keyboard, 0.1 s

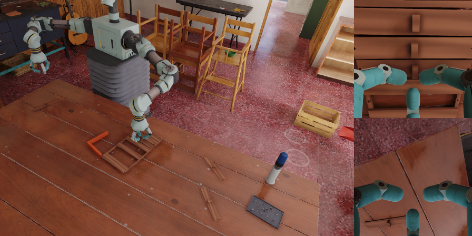R -854 867 1444, 1 100 0, 98 -1 19, 30, tips 0 -23 133, 20 11 133, -20 11 132. L -132 965 961, 3 100 1, 100 -3 -8, 20, tips 0 18 133, 16 -9 133, -15 -9 133. Base. Camera 997, 5 64 77, 100 -8 0

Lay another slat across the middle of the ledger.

R> d6 f4 s18 q1 x1 L> a11 r8 w8 z2
